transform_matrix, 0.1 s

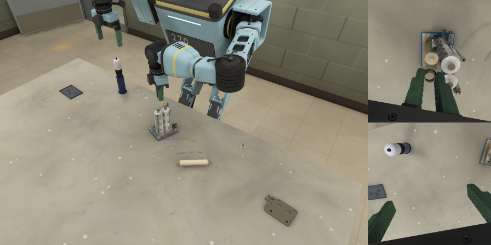R 357 -243 361, 0 0 -100, 0 100 0, 110. L 368 30 183, 1 0 -100, 53 84 0, 17. Base. Camera 1040 637 853, -60 -43 -67, -58 81 0
right matrix: -1.000 0.000 -0.002 0.357 0.000 1.000 0.002 -0.243 0.002 0.002 -1.000 0.361; gripper: 0.110
left matrix: -0.845 0.535 0.006 0.368 0.535 0.845 -0.004 0.030 -0.007 0.000 -1.000 0.183; gripper: 0.017
base: 0.000 0.000 0.000

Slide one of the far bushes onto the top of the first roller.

right matrix: -1.000 0.000 -0.002 0.358 0.000 1.000 0.001 -0.243 0.002 0.001 -1.000 0.361
left matrix: -0.821 0.571 0.001 0.376 0.571 0.821 0.003 0.059 0.001 0.003 -1.000 0.176; gripper: 0.000
